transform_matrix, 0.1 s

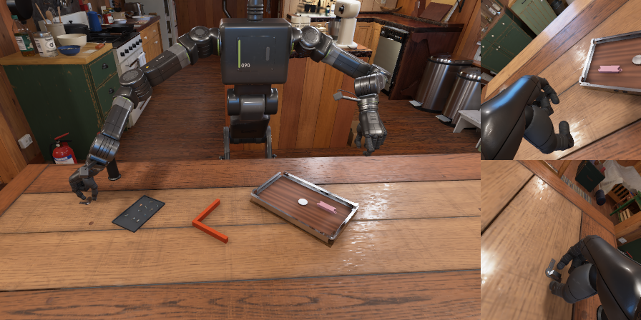R 488 -617 21, 0 0 -100, -15 -99 0, 12, tips 15 28 125, 15 66 126, 6 43 74, -10 40 66, -21 39 60. L 475 328 163, 0 0 -100, -100 1 0, 19, tips 17 -23 106, 17 -71 107, 6 -44 74, -10 -40 66, -21 -39 60. Base. Camera 1267 -135 658, -84 5 -54, 6 100 0
right matrix: 0.989 -0.150 -0.001 0.488 -0.150 -0.989 -0.002 -0.617 -0.001 0.002 -1.000 0.021; gripper: 0.012; thumb: 0.015 0.028 0.125; index: 0.015 0.066 0.126; middle: 0.006 0.043 0.074; ring: -0.010 0.040 0.066; little: -0.021 0.039 0.060
left matrix: -0.010 -1.000 -0.001 0.475 -1.000 0.010 0.001 0.328 -0.001 0.001 -1.000 0.163; gripper: 0.019; thumb: 0.017 -0.023 0.106; index: 0.017 -0.071 0.107; middle: 0.006 -0.044 0.074; ring: -0.010 -0.040 0.066; little: -0.021 -0.039 0.060
base: 0.000 0.000 0.000

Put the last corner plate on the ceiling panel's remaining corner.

right matrix: 0.989 -0.149 -0.001 0.487 -0.149 -0.989 -0.002 -0.616 -0.001 0.002 -1.000 0.017; thumb: 0.015 0.027 0.125; index: 0.015 0.065 0.126; middle: 0.006 0.044 0.074; ring: -0.010 0.040 0.065
left ring: -0.010 -0.041 0.066
